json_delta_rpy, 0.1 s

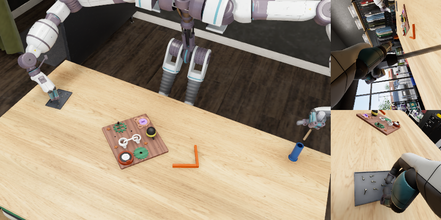R 552 -562 785, -15 5 -99, 42 91 -2, 2, tips 24 42 133, 27 75 135, 9 54 93. L 379 805 1036, 94 -3 -33, -4 98 -20, 0, tips 81 -119 97, 31 -42 83, 8 -45 75. Base. Camera 1550 543 2149, -64 -26 -72, -42 90 5

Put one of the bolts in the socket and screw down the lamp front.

{"right": {"position": {"x": -3.5, "y": 0.2, "z": -1.7}, "rotation": {"roll": 0.6, "pitch": -0.1, "yaw": -1.4}, "grip": 0.00, "thumb": {"thumb_x": 1.0, "thumb_y": 1.4, "thumb_z": -1.0}, "index": {"index_x": 0.5, "index_y": -1.4, "index_z": -1.0}, "middle": {"middle_x": 0.0, "middle_y": 0.0, "middle_z": -1.5}}}
